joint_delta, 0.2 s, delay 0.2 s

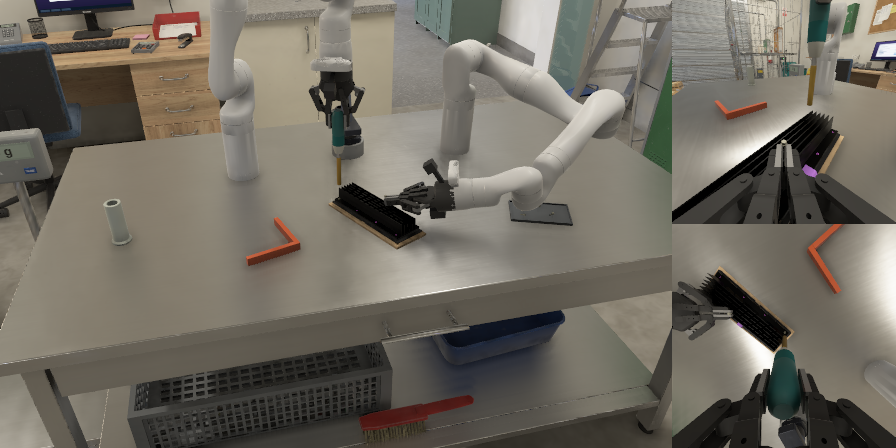R joints 46 9 5 109 -2 62 -64, 312 -96 248, -1 1 -100, -39 -92 -1, 31. L joints -32 99 -71 90 10 52 105, 424 19 67, -41 -89 -20, -91 42 0, 2. Camera 1579 -364 778, -82 17 -54, 21 98 -2

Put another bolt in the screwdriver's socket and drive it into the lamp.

R501500499486500514498469 L499493499505499497495498
